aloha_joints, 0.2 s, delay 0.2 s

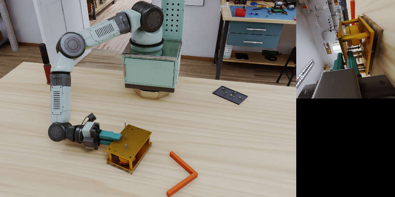R joints 46 94 31 69 36 83 -56, 471 -46 69, 1 100 0, 0 0 -100, 14. Camera 1126 196 719, -81 -16 -56, -19 98 0
[0.802, 1.633, 0.543, 1.209, 0.630, 1.445, -0.976, 0.15]

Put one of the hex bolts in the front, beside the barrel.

[0.804, 1.639, 0.544, 1.201, 0.629, 1.455, -0.977, 0.21]
